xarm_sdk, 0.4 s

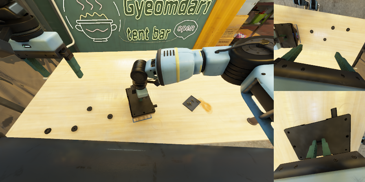R 468 -3 122, 4 -2 -100, -96 -29 -3, 17. L 400 267 364, 0 0 -100, 0 100 0, 110. Base. Camera 173 3 577, 60 2 -80, 4 -100 0
right.set_servo_cartesian([468.2, -2.9, 121.8, -178.4, -1.7, -73.3])
right.set_gripper_position(134)
left.set_servo_cartesian([399.8, 267.4, 363.8, -179.8, 0.1, -179.9])
left.set_gripper_position(850)
base.move(0.0, 0.0, 0.0)

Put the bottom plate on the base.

right.set_servo_cartesian([466.2, 1.3, 121.2, -179.1, -2.1, -72.9])
right.set_gripper_position(0)
left.set_servo_cartesian([399.5, 267.3, 363.9, -179.7, -0.1, -180.0])
